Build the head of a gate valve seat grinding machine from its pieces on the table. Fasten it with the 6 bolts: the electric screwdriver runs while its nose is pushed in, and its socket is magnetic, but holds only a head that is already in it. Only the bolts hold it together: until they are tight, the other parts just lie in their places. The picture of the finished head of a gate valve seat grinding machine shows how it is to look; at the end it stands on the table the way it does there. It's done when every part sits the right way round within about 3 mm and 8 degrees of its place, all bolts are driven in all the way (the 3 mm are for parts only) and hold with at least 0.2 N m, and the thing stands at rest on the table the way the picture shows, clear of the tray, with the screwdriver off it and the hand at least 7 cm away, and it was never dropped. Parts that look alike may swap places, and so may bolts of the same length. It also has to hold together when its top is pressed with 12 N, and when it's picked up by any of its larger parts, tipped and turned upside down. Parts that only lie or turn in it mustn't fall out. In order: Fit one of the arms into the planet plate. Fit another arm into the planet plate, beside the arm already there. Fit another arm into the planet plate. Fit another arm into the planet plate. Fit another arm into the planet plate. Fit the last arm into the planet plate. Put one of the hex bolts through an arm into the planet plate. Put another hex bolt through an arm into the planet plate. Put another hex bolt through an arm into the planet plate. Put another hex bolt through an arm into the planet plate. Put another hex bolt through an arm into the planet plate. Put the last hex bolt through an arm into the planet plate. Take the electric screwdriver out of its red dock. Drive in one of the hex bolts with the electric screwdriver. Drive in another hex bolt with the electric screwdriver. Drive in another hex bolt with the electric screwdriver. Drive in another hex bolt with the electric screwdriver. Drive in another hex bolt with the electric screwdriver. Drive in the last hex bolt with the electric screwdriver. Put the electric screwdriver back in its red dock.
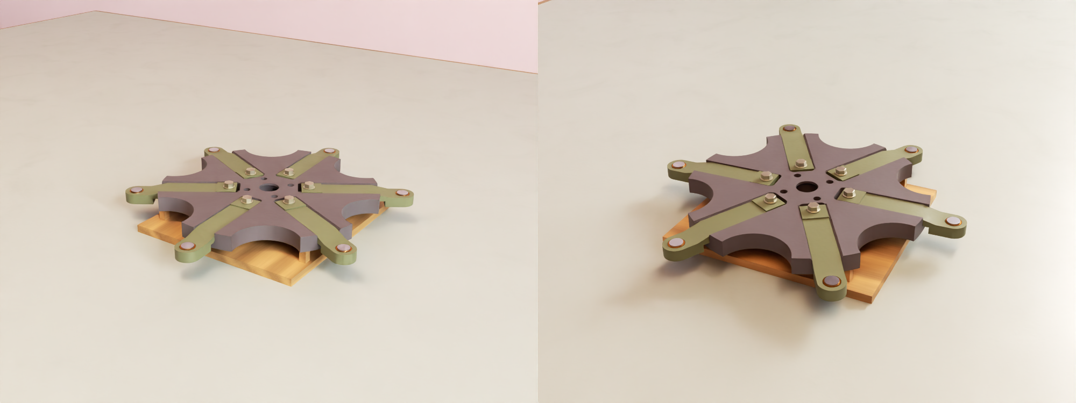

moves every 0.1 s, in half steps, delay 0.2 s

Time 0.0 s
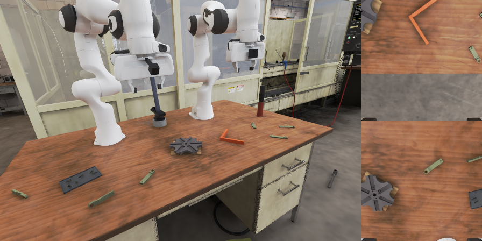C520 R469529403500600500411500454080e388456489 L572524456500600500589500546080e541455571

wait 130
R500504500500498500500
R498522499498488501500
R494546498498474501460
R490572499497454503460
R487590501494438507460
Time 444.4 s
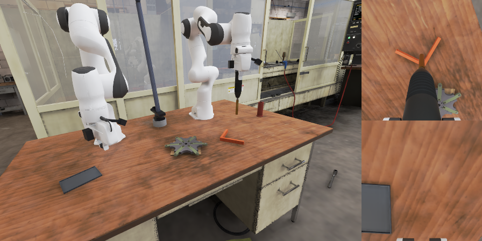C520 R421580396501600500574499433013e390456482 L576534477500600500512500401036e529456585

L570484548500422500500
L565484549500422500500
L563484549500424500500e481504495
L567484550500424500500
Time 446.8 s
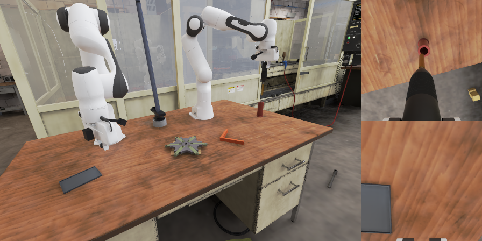C520 R421580396501600500574499433013e390456482 L646534563501600499480501598036e528456575

L499508498
hold
L500498500
hold
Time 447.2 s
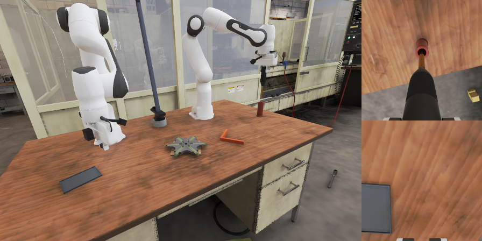C520 R421580396501600500574499433013e390456482 L645539563501600500480501598036e529456575

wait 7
L500500500
L500510500
L498520499
L500528500
L500530500
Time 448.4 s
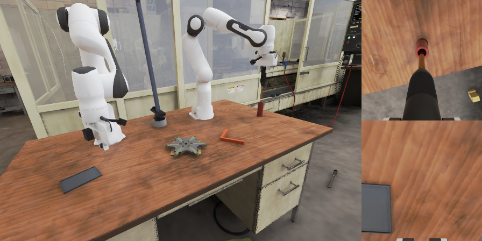C520 R421580396501600500574499433013e390456482 L645540563501600500480501598036e530456575

L500532500
L500532500
L499546502
L499560502
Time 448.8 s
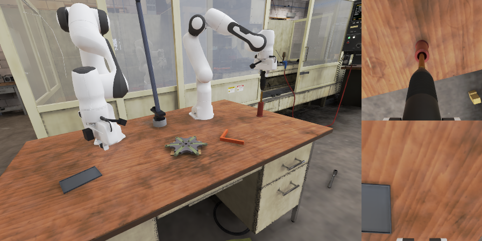C520 R421580396501600500574499433013e390456482 L645547563501600499480501598036e533456575

L499570502
L500570500
L500558500
L500540500
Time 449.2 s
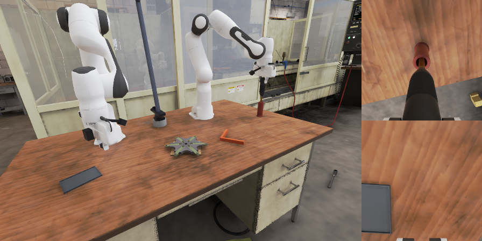C520 R421580396501600500574499433013e390456482 L645561564501600499480501598036e541455575

L498524499
L499514498
L501506498
L500506500
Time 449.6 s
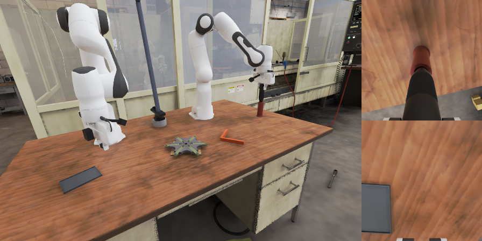C520 R421580396501600500574499433013e390456482 L645569563501600499480501598036e545455575

L500504500
L500502500
hold
L498500499
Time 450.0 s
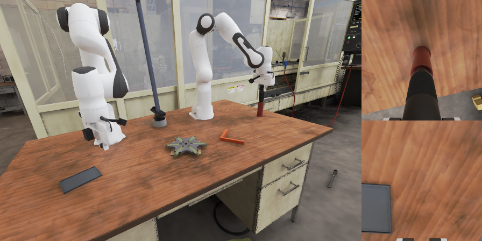C520 R421580396501600500574499433013e390456482 L645571563502600500480501598036e546455575

hold
hold
hold
L500502500499500502524
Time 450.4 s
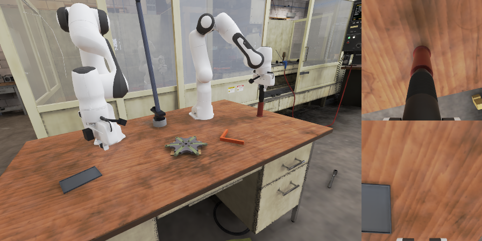C520 R421580396501600500574499433013e390456482 L645571563502600500480501598036e546455575

hold
hold
hold
hold
hold
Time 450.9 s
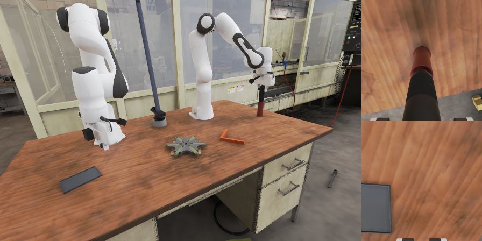C520 R421580396501600500574499433013e390456482 L645571563501600500480501598060e546455575

L500498500
L500482500
L500462500
L502440501
L502430501
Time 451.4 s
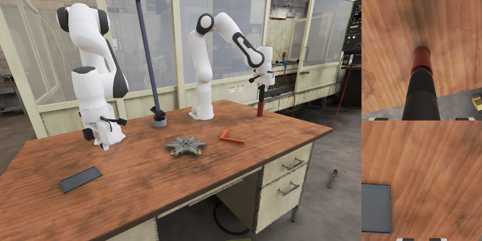C520 R421580396501600500574499433013e390456482 L645567563501600499480501598060e543455575

L500436500
L500454500
L498472499
L500482500
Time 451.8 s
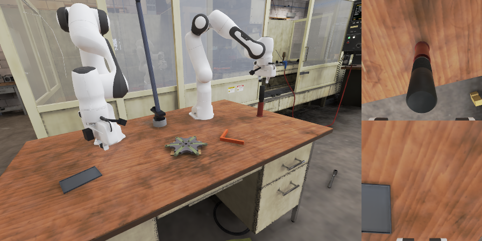C520 R421580396501600500574499433013e390456482 L645555563501600499480501598060e536455576

hold
hold
hold
hold
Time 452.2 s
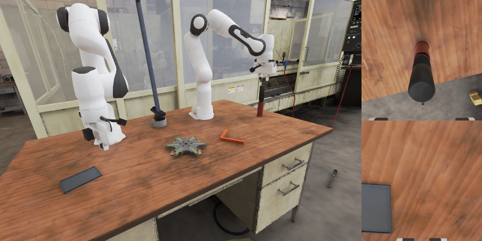C520 R421580396501600500574499433013e390456482 L645552563501600499480501598060e535455576

hold
hold
hold
hold
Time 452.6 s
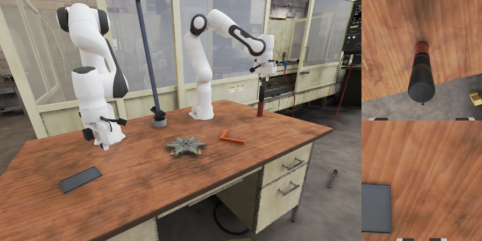C520 R421580396501600500574499433013e390456482 L645552563501600499480501598060e535455576

hold
hold
hold
hold
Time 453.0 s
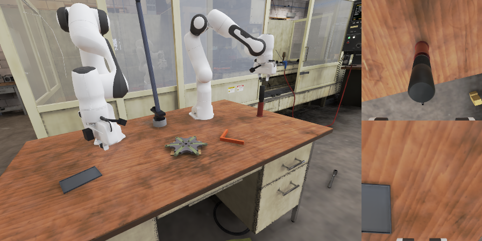C520 R421580396501600500574499433013e390456482 L645552563501600499480501598060e535455576

done
